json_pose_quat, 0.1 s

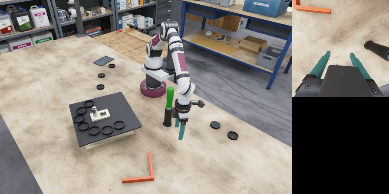R 230 406 94, 0 -1 -100, -60 -80 1, 66. Camera 798 796 810, -54 -58 -61, -74 67 1
{"arm": {"position": [0.230, 0.406, 0.094], "rotation": [0.004, 0.948, -0.317, 0.003], "gripper": 0.066}}

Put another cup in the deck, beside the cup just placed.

{"arm": {"position": [0.190, 0.439, 0.087], "rotation": [0.003, 0.954, -0.301, -0.001]}}
